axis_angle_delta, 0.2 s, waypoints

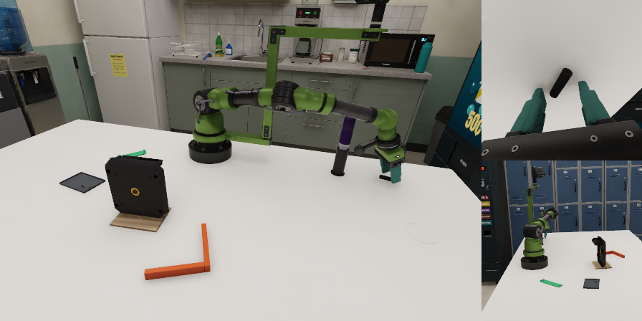R -3 656 26, -20 35 -92, -94 -33 7, 50. Camera 877 353 468, -86 -22 -47, -26 96 3

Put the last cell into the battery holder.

position: 0.0 0.0 -0.6; rotation: 0.43 -0.85 0.31 0.1
